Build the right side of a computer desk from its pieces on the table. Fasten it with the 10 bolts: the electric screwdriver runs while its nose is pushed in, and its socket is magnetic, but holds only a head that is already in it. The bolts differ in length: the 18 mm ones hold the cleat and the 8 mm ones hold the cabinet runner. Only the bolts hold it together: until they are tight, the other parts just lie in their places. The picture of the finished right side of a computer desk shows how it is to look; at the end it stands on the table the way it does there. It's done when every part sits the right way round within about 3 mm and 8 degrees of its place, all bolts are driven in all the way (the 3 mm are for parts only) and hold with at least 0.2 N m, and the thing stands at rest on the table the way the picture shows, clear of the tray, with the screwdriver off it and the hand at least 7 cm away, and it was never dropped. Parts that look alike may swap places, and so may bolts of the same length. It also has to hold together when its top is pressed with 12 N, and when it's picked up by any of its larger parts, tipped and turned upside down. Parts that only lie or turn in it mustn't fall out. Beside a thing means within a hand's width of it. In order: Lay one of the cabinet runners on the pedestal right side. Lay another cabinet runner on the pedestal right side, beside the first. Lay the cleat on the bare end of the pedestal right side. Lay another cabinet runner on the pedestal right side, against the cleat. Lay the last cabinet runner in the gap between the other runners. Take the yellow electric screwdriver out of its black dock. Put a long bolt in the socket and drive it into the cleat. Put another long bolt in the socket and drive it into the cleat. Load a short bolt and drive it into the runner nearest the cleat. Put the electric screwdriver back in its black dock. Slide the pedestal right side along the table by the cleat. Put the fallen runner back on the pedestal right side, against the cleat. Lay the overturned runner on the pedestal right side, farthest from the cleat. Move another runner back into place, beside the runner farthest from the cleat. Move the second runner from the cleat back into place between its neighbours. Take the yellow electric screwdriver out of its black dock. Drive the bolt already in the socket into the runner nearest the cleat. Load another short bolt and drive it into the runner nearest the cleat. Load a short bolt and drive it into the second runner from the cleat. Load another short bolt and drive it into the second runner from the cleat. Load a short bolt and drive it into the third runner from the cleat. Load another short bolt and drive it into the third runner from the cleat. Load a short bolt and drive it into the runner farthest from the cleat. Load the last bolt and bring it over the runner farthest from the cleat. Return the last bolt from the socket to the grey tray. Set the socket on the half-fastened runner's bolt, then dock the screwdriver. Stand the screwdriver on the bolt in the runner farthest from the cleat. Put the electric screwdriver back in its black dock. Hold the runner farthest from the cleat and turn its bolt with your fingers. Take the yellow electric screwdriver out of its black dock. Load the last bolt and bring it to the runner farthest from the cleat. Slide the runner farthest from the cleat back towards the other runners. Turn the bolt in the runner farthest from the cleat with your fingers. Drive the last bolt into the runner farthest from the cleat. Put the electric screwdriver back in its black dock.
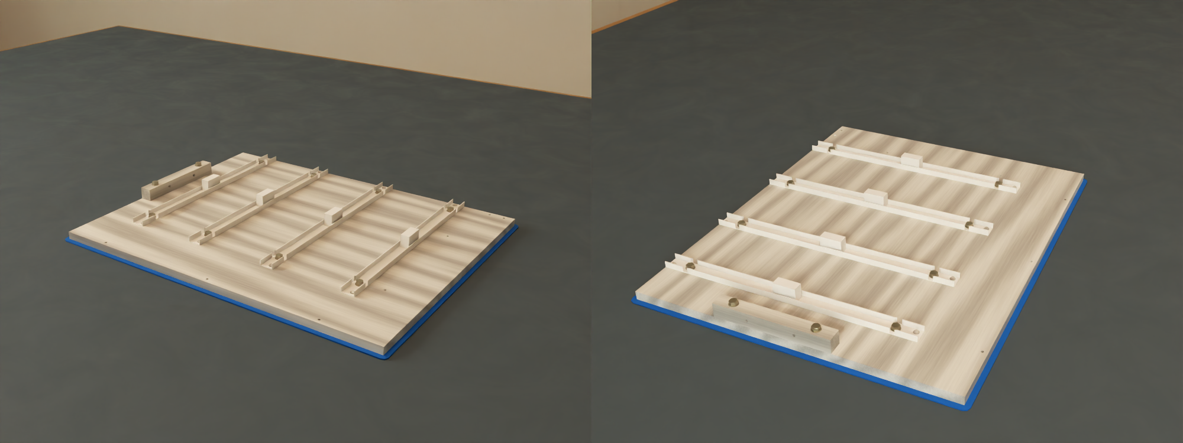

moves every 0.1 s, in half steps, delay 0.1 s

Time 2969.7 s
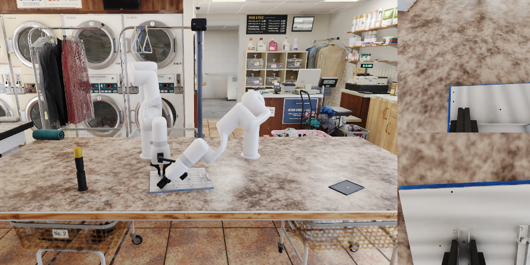C516 R449651585500600500599500511011e423516652 L453649546428568490488502599000e570560597

R508500500500504500500
L512550509504498493500
hold
R500500500500498500500 L512548509506498493500
R496500499
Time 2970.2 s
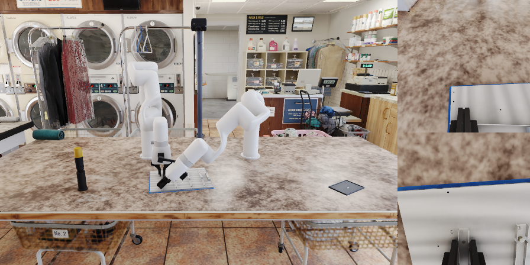C516 R450651585499600500600501509011e424516652 L453649546428569489488503599000e569559597

R492500498500496500500
R490500498 L512548509505498495500
hold
R494500499 L512548509506498493500
R498500500500502500500
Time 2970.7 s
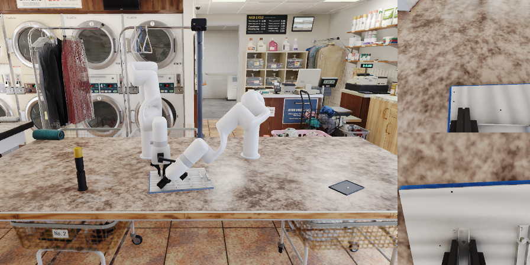C516 R449651585500600500599500511011e423516652 L453649546428568489487502599000e569559597

R502500500
R506500501500504500500
R508500500
R506500501500502500500 L510548509506498493500
hold
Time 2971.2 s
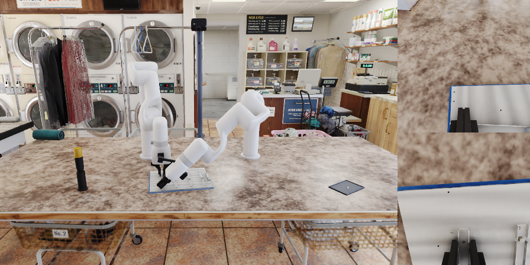C516 R450651585499600500600500509011e423516652 L453649546428569489486502599000e569559597

R500500500 L510548509505498495500
R496500499500498500500
R492500498500496500500 L512548509505496495500
R490500498
hold
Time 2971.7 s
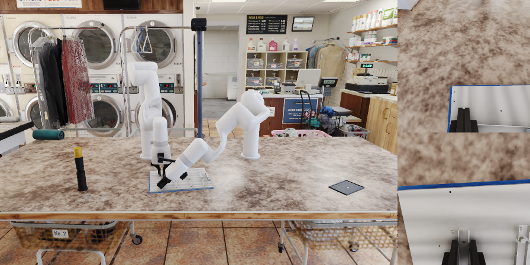C516 R449651585500600500599500511011e423516652 L453649546428569488484502599000e568559598

R494500499 L512548509504498493500
R498500500
R502500500500502500500
R506500501500504500500
R508500502
